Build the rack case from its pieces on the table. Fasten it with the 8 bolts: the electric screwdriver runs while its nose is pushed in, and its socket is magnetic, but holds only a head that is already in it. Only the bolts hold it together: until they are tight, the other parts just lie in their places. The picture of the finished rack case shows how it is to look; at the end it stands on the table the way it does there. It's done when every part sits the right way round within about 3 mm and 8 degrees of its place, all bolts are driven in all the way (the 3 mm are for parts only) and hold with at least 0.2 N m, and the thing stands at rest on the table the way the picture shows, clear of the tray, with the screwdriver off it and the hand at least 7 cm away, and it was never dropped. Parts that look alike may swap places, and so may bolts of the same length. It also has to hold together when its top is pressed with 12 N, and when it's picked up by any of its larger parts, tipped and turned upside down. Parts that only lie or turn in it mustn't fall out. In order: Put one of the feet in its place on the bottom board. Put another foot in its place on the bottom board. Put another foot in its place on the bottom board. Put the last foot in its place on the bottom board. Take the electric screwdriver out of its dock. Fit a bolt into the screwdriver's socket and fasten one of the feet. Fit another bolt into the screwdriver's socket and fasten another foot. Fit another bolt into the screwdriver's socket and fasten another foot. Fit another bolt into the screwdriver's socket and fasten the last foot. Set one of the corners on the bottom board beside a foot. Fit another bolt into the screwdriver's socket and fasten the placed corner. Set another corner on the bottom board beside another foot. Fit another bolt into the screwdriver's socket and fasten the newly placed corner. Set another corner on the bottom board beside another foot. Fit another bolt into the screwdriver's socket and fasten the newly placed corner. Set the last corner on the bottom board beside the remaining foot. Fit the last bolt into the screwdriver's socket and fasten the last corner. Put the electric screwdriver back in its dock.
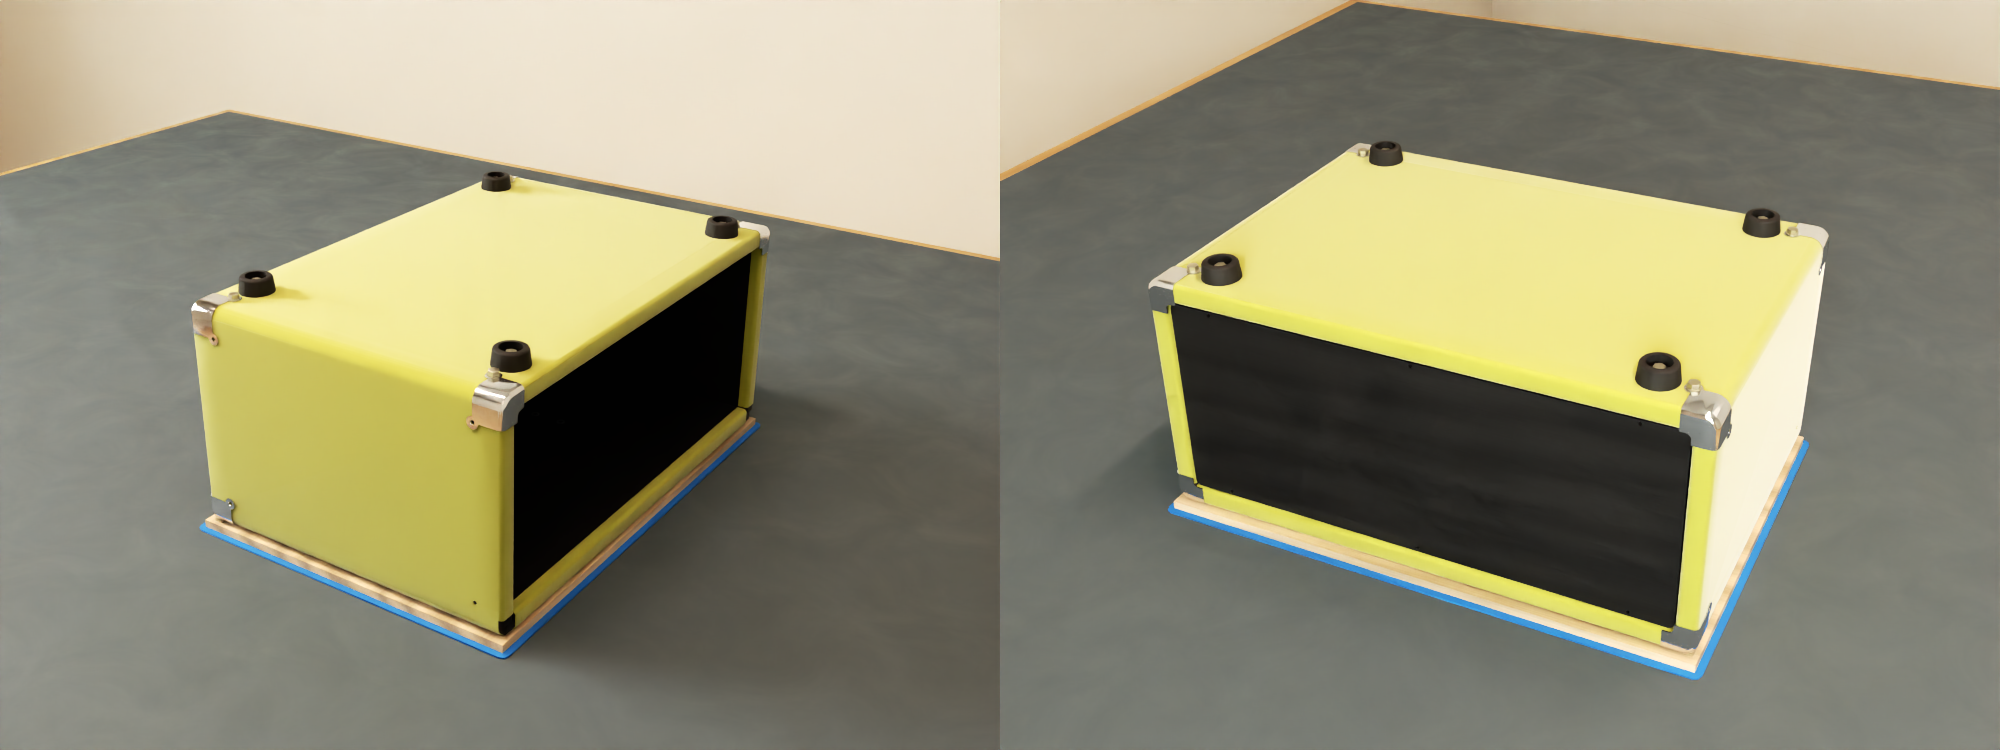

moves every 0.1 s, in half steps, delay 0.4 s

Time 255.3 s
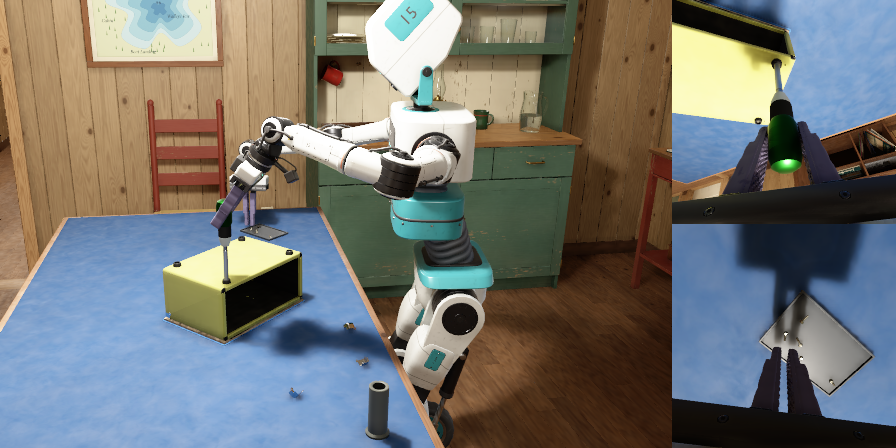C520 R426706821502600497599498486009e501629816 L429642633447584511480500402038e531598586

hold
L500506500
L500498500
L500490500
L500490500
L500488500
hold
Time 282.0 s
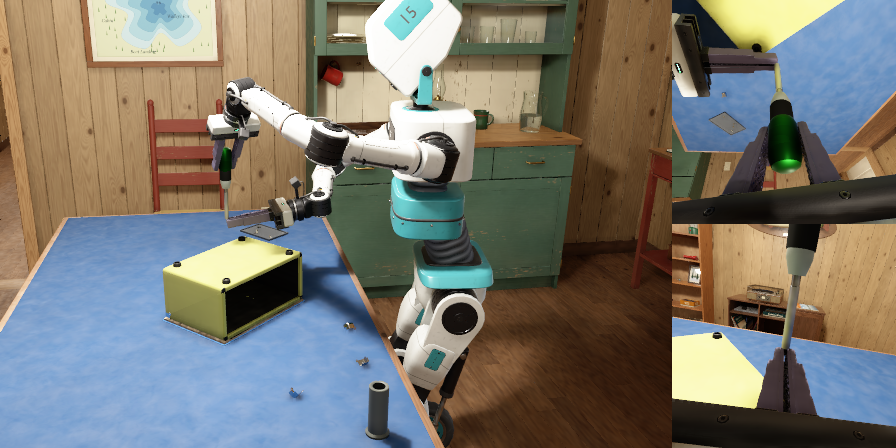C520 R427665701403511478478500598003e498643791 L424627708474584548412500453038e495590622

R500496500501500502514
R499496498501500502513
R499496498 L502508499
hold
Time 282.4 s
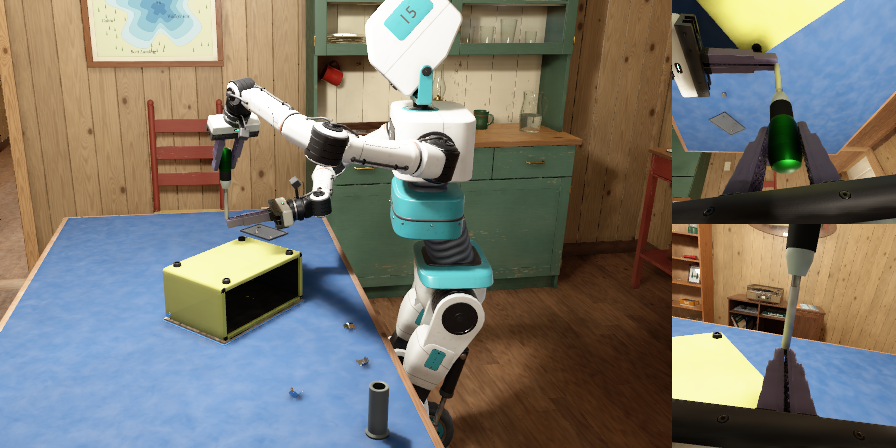C520 R428665701403511478478500598002e498643791 L424627707474584548412500453038e495590622

hold
hold
hold
hold
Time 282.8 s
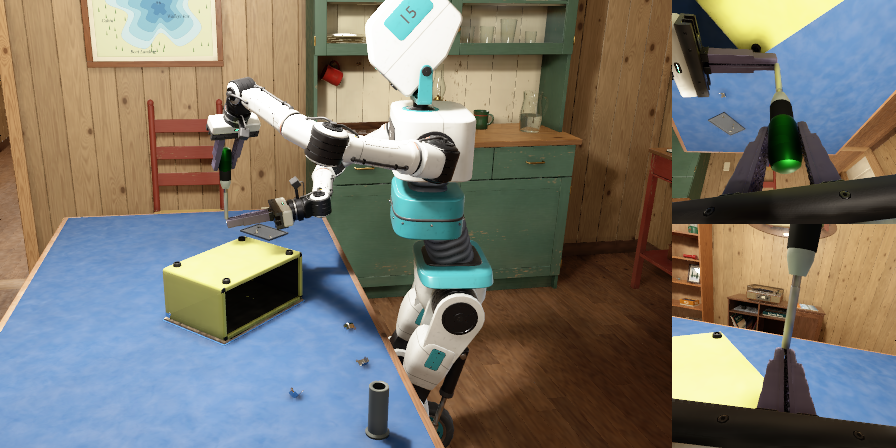C520 R427665700403511478478499598002e497643791 L424627707474584548412500453038e495590622

hold
hold
hold
hold
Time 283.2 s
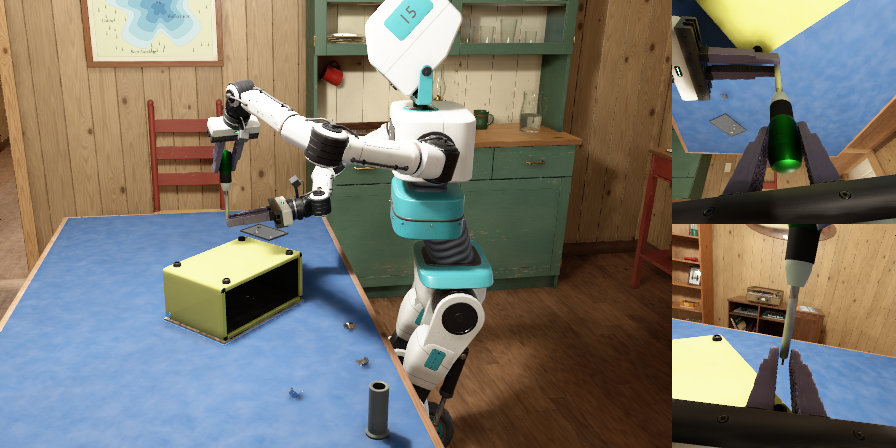C520 R427664700403510478478499598015e497643791 L424628707475584548412501453038e495590622

hold
hold
hold
hold
hold
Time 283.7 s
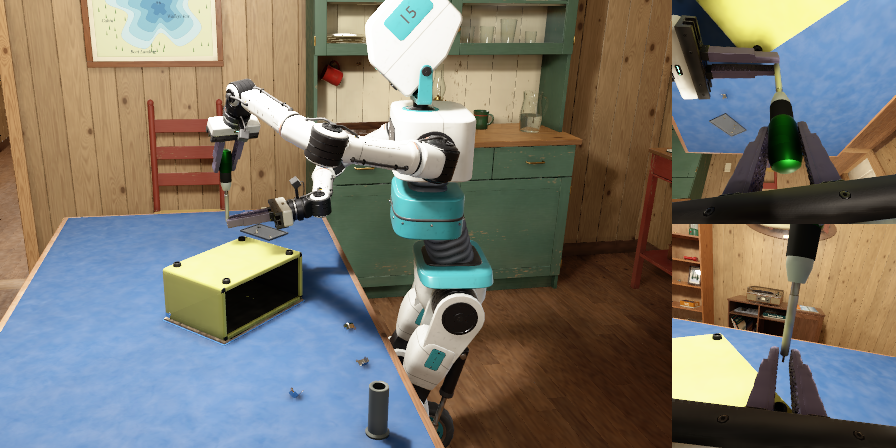C520 R427664701403510478478499598015e497643791 L424628707475584548412500453038e495590622

hold
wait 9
R503500501
R512498503 L500496500
R523498508499500498500e500496509 L503496501
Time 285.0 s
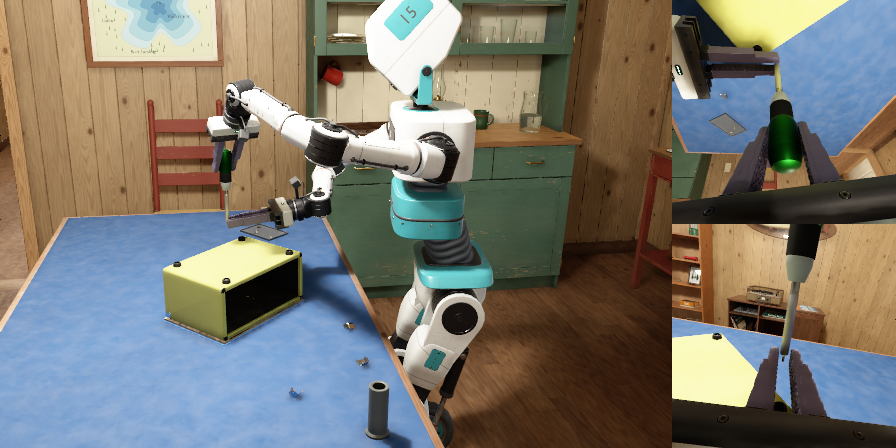C520 R427664701403510478478499598015e497643791 L424628707475584548412500453038e495590622

R535496515500500496500 L513500505
R548492525500500491500 L526506509
R555496542501500482500 L534512514e509496485
R556498559501500473500 L537518515
R552498575501502462500 L529518511
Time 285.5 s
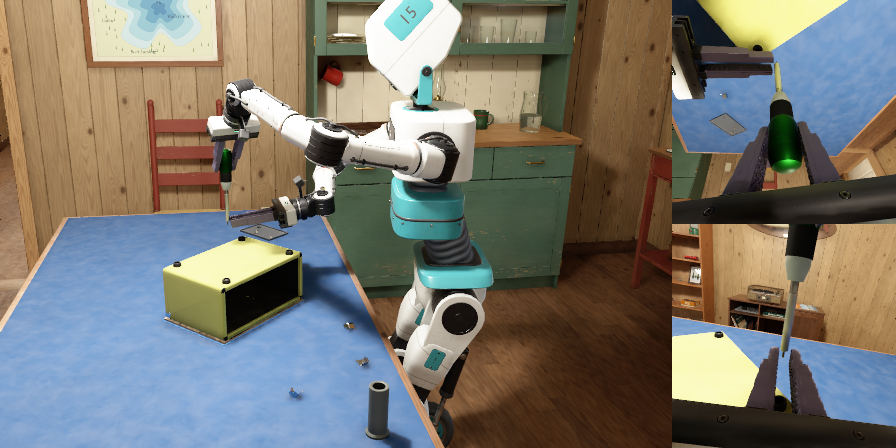C520 R432664702403512478478500598015e498642793 L425628708475584548412500453038e495590622

R552498584503502451500 L521516508
R552498589505504446500 L511508504
R553498588506504443500
R554500590506504439500
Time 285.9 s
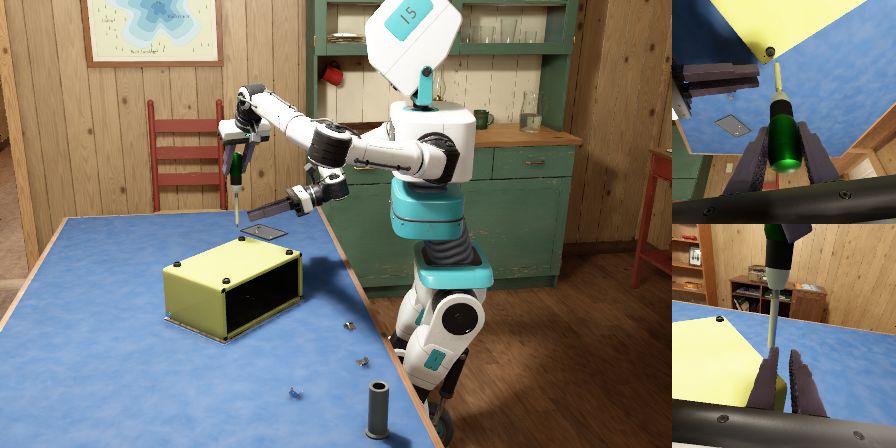C520 R444663715407531478478503598015e500639806 L432632711474584548412500453038e497591619

R557500591506506439500
R559498590508508438500
R558496588510508437500
R560492587508508438500
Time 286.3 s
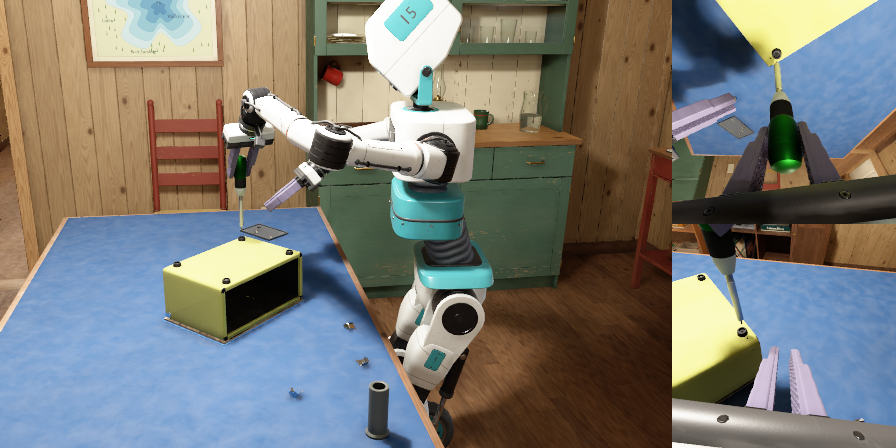C520 R456662734428567482483508598015e505626823 L433633711475584548412500453038e497591618

R560490589509508440500
R561488591510508443500
R559486586512508447500e516472517
R552488575511506456500e516464517
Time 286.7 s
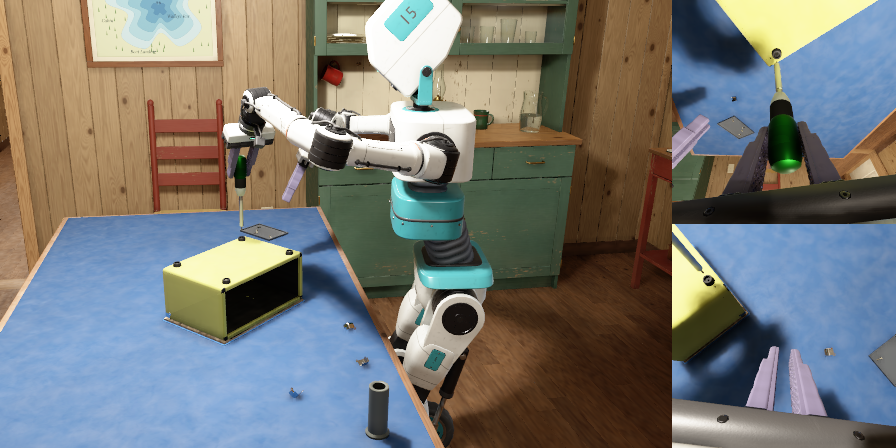C520 R468660754465593490492508599015e511617832 L433633711475584548412501453038e497591618

R543490564509506466500e516464517
R531492547507504475500
R517492530504502485500e507484506
R508496514503502492500
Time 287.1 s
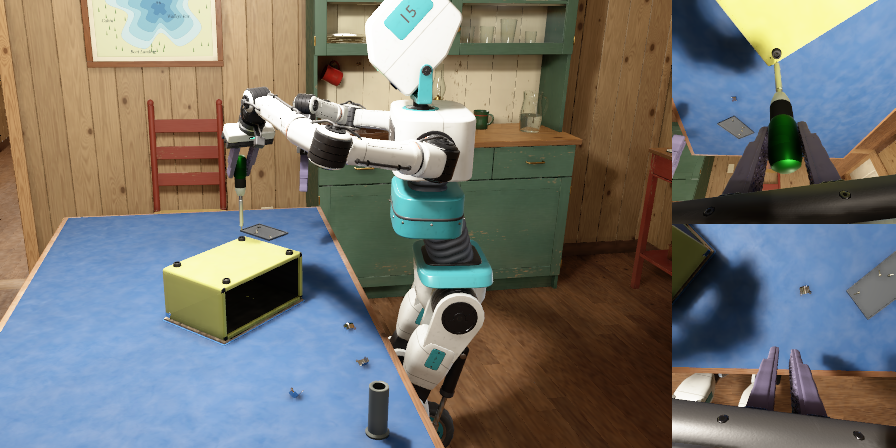C520 R480657772501600499499501600015e516611836 L433633711475584548412500453038e497591618

hold
hold
hold
hold
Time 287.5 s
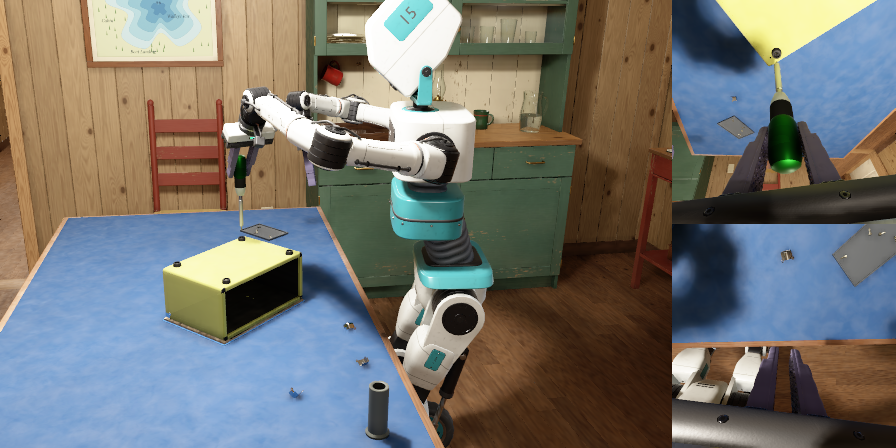C520 R485656779514599502501498600015e518607838 L433633711475584548412500453038e497591618

hold
hold
hold
hold
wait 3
